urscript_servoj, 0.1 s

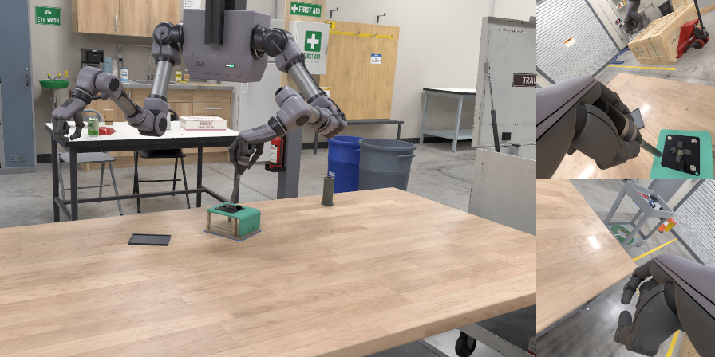R joints 18 -2 109 -11 -91 11, 536 -291 244, 0 0 -100, 96 -26 0, 1, tips 15 35 108, 22 59 110, 5 43 74, -11 40 66, -27 38 59. L joints 2 41 116 81 -75 -41, 445 278 228, 7 -25 -97, -46 85 -25, 25, tips 15 -28 124, 22 -67 125, 5 -68 125, -12 -43 56, -28 -40 51. Torso joints 527. Base. Camera 1913 894 560, -91 -33 -23, -35 93 6
servoj([0.3074, -0.0298, 1.9044, -0.1848, -1.5850, 0.2000]) # right
rq_move(252) # right
set_thumb([0.015, 0.035, 0.108]) # right
set_index([0.022, 0.059, 0.110]) # right
set_middle([0.005, 0.043, 0.074]) # right
set_ring([-0.011, 0.040, 0.066]) # right
set_little([-0.027, 0.038, 0.059]) # right
servoj([0.0419, 0.7125, 2.0234, 1.4145, -1.3024, -0.7110]) # left
rq_move(190) # left
set_thumb([0.015, -0.028, 0.124]) # left
set_index([0.022, -0.067, 0.125]) # left
set_middle([0.005, -0.068, 0.125]) # left
set_ring([-0.012, -0.043, 0.056]) # left
set_little([-0.028, -0.040, 0.051]) # left
set_torso([0.527])
set_base([0.000, 0.000, 0.0000])

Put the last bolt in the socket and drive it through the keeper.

servoj([0.3079, -0.0303, 1.9035, -0.1855, -1.5837, 0.1996]) # right
servoj([0.0286, 0.6982, 2.0036, 1.4061, -1.2957, -0.7419]) # left
rq_move(229) # left
set_thumb([0.019, -0.058, 0.112]) # left
set_index([0.021, -0.053, 0.120]) # left
set_middle([0.004, -0.053, 0.119]) # left
set_ring([-0.012, -0.042, 0.056]) # left
set_little([-0.027, -0.039, 0.051]) # left
set_base([0.000, 0.000, 0.0002])
